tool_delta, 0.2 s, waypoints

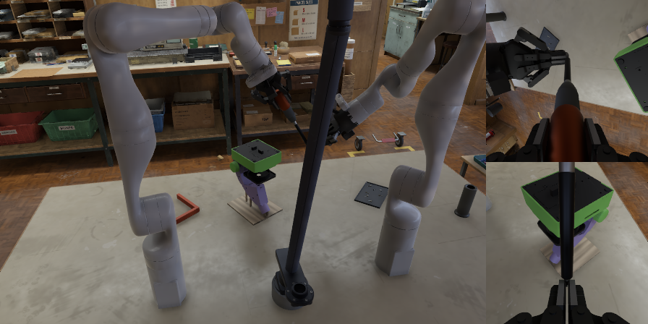R 225 540 1052, -74 67 2, 3 0 100, 2. L 106 382 1051, 49 82 30, -86 51 3, 34. Camera 813, -2 50 87, 100 3 0

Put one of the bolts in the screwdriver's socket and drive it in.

R501501499500501500498 L501500504500500500466
